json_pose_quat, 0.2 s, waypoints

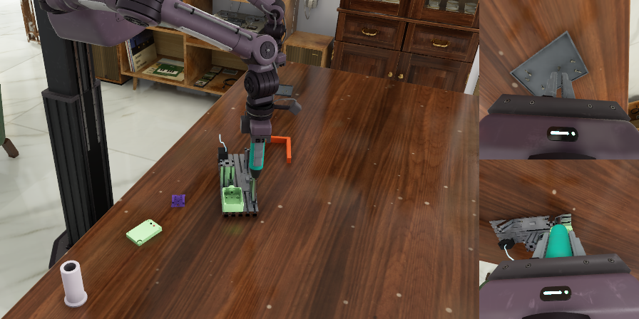R 583 -172 172, 1 0 -100, 43 -90 1, 36. L 384 603 37, 1 0 -100, -88 47 -1, 8. Base. Camera 901 -1229 873, -27 79 -54, 93 35 4
{"right": {"position": [0.583, -0.172, 0.172], "rotation": [0.003, 0.975, 0.222, 0.003], "gripper": 0.036}, "left": {"position": [0.384, 0.603, 0.037], "rotation": [0.003, -0.513, 0.859, -0.001], "gripper": 0.008}, "base": [0.000, 0.000, 0.000]}

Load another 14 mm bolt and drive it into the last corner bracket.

{"right": {"position": [0.583, -0.172, 0.168], "rotation": [0.002, 0.975, 0.220, 0.001], "gripper": 0.026}, "left": {"gripper": 0.018}}
